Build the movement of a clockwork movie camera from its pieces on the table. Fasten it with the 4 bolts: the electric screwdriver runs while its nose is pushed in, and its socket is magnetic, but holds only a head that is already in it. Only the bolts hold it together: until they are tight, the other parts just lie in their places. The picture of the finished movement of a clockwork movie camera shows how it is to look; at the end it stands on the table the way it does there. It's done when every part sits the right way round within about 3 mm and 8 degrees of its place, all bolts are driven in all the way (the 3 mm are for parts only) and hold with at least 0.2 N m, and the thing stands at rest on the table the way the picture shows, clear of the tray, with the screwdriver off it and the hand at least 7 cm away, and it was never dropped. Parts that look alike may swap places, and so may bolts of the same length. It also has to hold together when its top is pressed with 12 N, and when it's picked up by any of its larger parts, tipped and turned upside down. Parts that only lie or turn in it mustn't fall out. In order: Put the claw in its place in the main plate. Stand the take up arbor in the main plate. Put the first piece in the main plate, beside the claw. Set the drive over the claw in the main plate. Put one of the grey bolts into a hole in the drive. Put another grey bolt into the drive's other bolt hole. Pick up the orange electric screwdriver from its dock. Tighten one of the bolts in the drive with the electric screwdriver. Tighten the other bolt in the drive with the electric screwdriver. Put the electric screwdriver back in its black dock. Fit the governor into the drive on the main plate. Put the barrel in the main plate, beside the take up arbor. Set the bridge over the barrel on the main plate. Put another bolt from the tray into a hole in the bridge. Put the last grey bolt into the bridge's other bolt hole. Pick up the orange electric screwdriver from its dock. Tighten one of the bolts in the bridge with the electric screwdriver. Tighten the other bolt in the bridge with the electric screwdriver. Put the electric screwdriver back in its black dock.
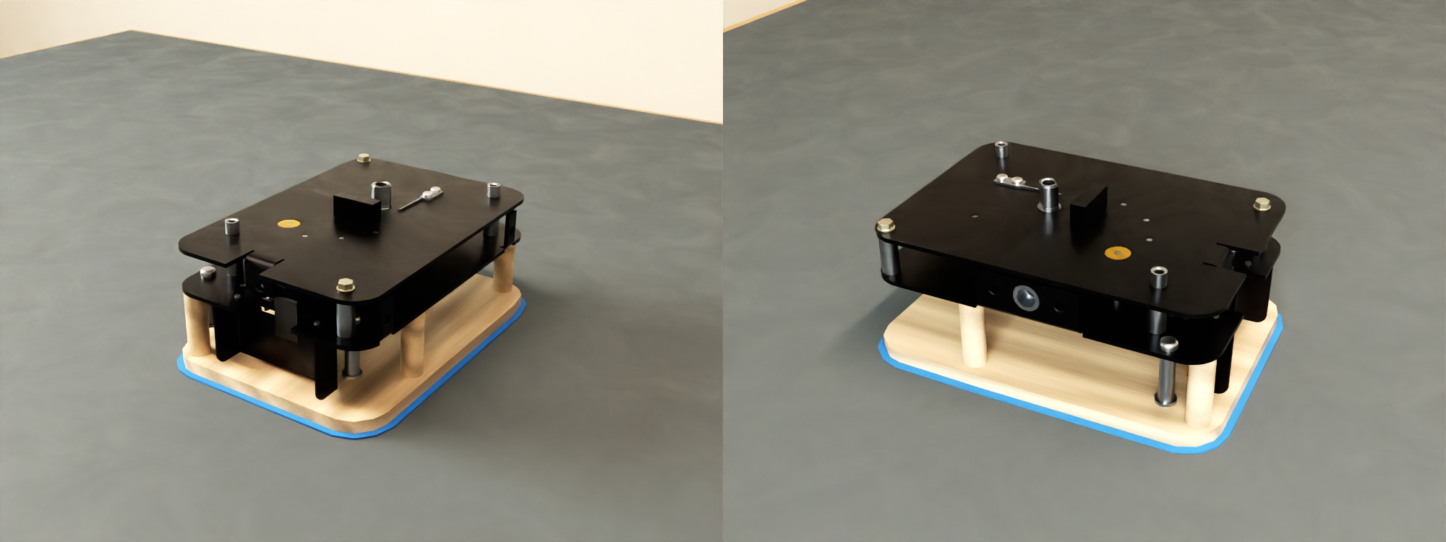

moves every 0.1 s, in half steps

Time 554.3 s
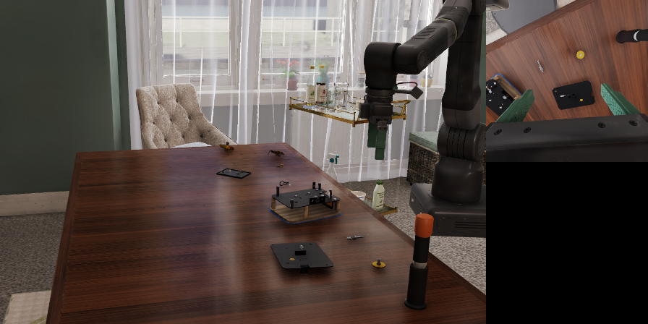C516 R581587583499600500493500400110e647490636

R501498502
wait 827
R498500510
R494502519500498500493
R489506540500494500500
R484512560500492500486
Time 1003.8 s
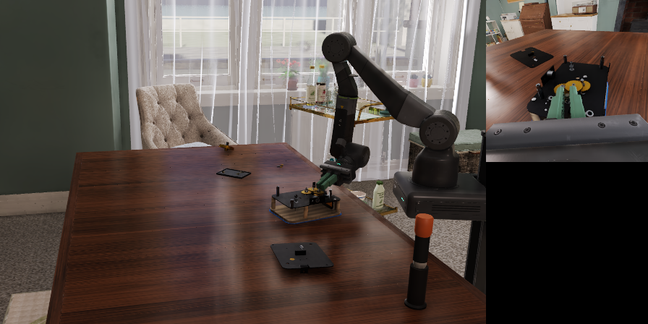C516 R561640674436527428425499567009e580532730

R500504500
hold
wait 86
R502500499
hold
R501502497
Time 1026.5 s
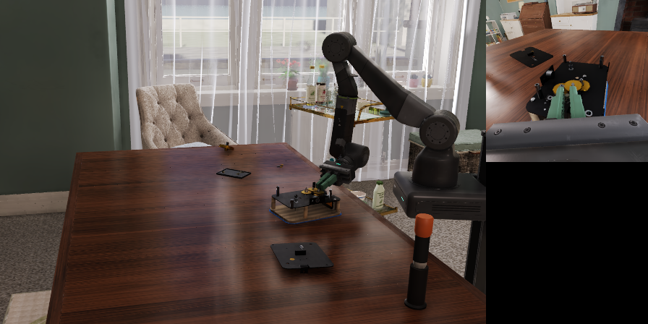C516 R561640674436527428425500567009e580532730

hold
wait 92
R502502499
R504500500
R505500497
R505502497
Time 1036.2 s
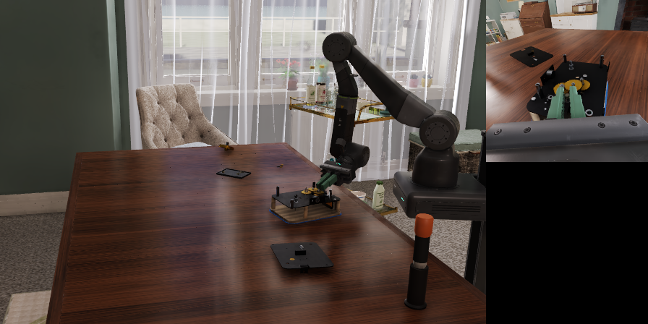C516 R561640674436528428425500567009e581532730

R502504499
hold
R500500500
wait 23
R500500500
R499502498
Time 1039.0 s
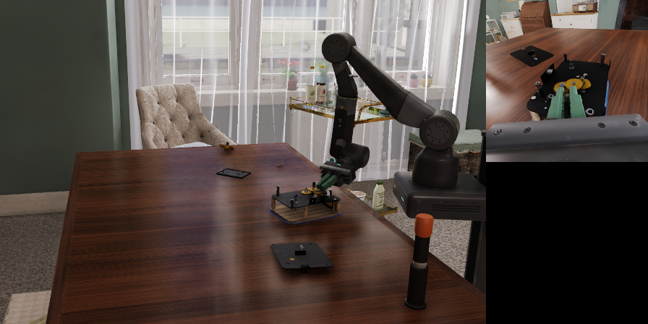C516 R561640674436528428425500566009e580532730

R499504498
R502504499
hold
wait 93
R500500500500500500514
R500500500500500500503
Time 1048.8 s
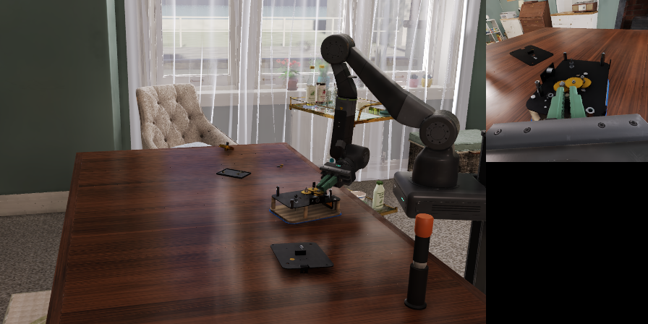C516 R561641674436528428425500566009e579533730

hold
hold
hold
hold
R502498499
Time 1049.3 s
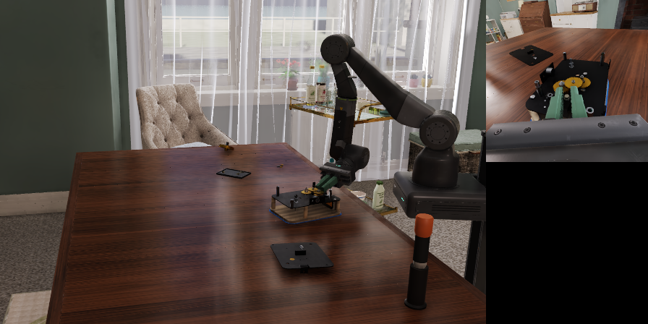C516 R561641674436528428425500567012e579534730

hold
hold
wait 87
R502498499
R502492499
R502486499
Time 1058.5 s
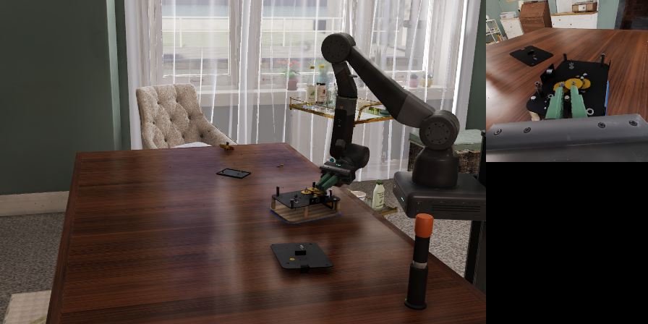C516 R561640674436528428425500567012e580533730

R502476499
R501466497
R503460496
R503462496
R502470499
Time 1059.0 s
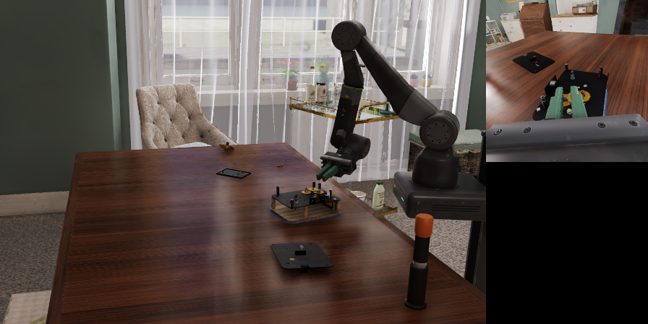C516 R561631674436528428425500567012e587522726

R502480499
R502490499
hold
hold
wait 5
B501498500
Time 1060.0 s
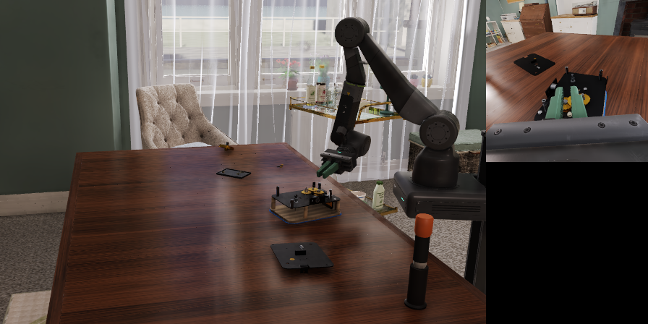C516 R561629674436528428425500567012e590519724

B503492500
B506483500
B509474500
B511465500
B514458499
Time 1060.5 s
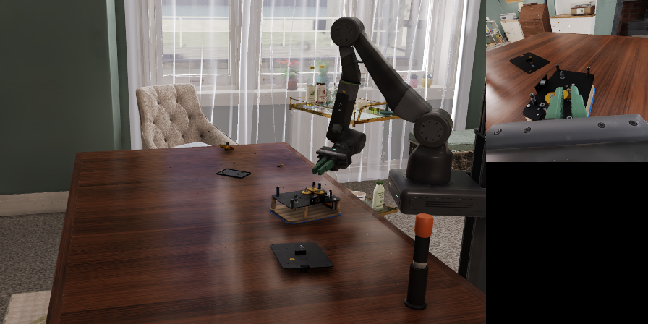C516 R558629685436528428425500567012e587519736

B516452499
B518447500
B520442500
B521439499
B521437499
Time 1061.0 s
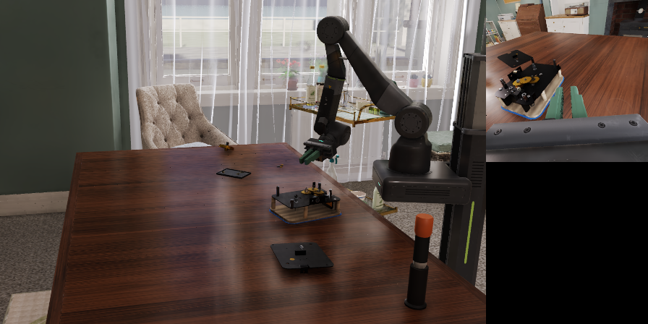C516 R550629716436528429426500567012e579519767

B521436500
B521436500
B521439499
B520442499
B518446500
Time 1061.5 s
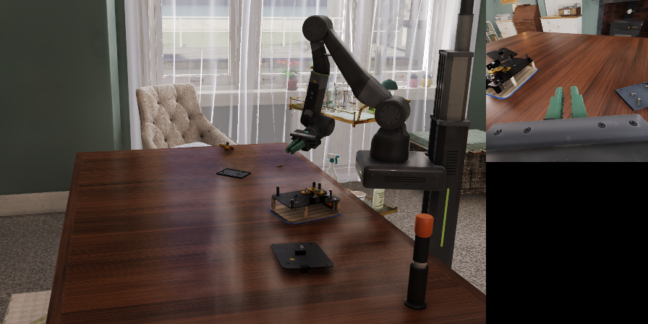C516 R541629752436528429426500567012e570519802

B516452500
B514459499
B512466499
B509473500
B506482500
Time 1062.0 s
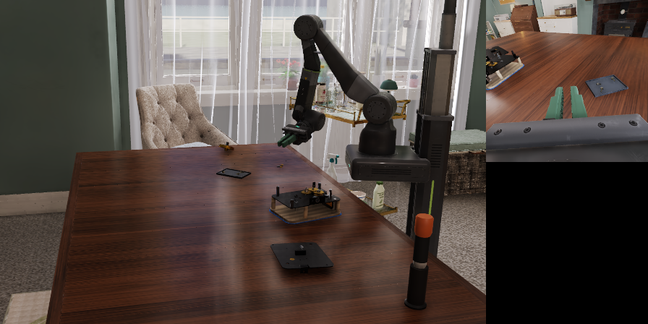C516 R536629775436528429426500567012e564519825

B503491500
hold
hold
hold
hold
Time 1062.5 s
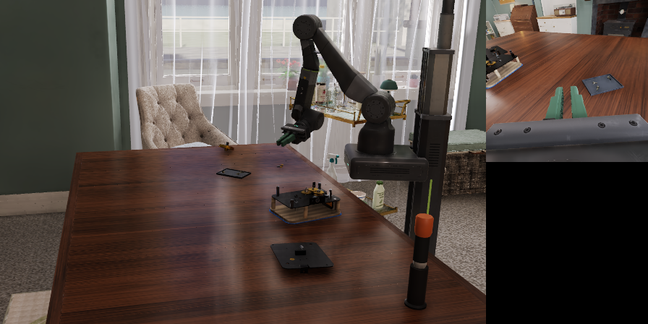C516 R535629777436528429426500567012e564519827

hold
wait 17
R496498497507498501500
R490498494515496503503
R485502490525492505500
R480506488534490505505
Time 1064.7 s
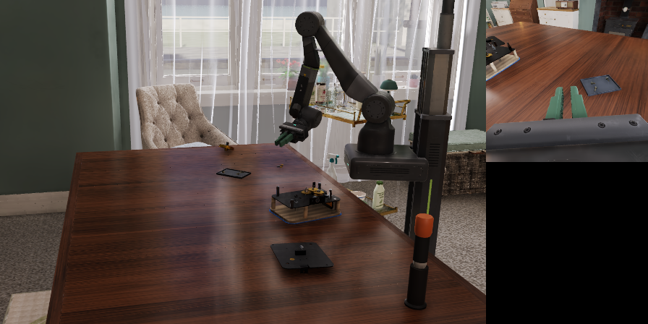C516 R533630776438535430424491564012e566515822

R475508486542486507500
R469510485549482508503
R468510485551478507500
R468510485548476506500
R468512487547474503500
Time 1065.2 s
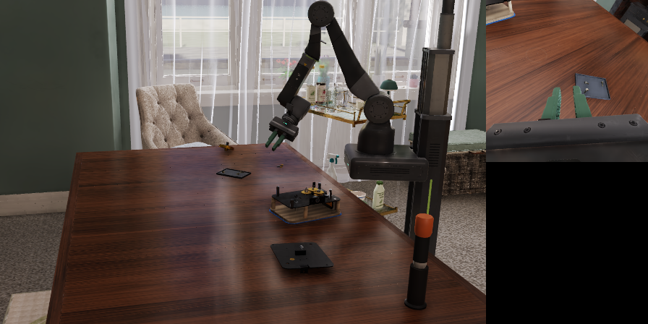C516 R524633772446560440416462538020e575505805

R468512487547472503505
R468512485547472503500
R468514485545470499500
R467516488542468498500
R466518491542466498505
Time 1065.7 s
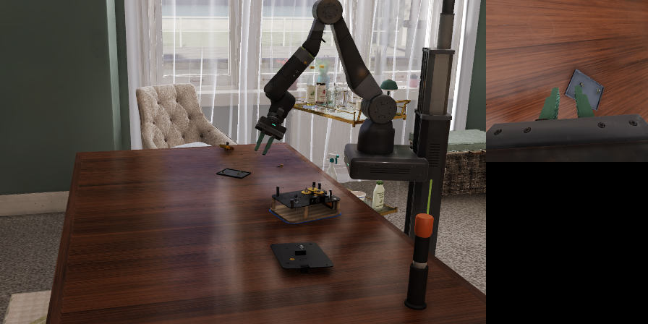C516 R514637768461582457411454494025e577503789

R468518490541464496500
R469520489539462493500
R471520488537462489500
R471520488536460490500
R470520491535460489500
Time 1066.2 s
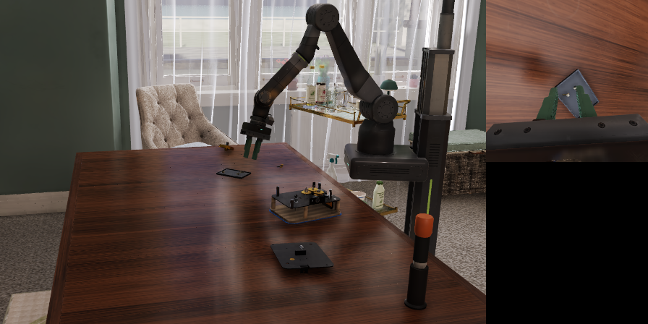C516 R505642764479595478420471447030e570509776

R471520493531460486505
R473520492528460485500
R476522492525464487500
R481522494518474491500
R488520499511484492505
